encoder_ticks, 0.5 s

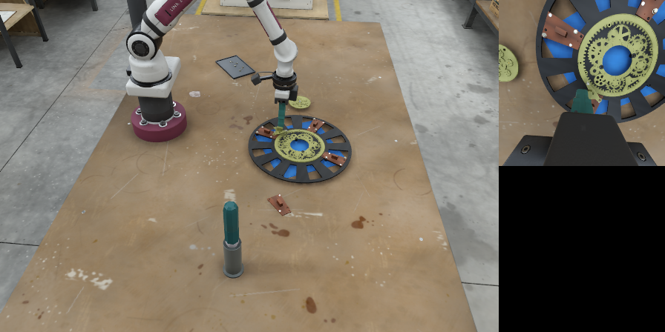R joints -1 40 109 -10 36 -2, 386 5 795, 0 0 -100, -11 -99 0, 0. Camera 385 -996 1563, -7 72 -69, 100 10 0
2038,2500,3288,1938,2459,2026,0

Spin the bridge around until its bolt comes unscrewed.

2077,2500,3288,1938,2460,1986,0
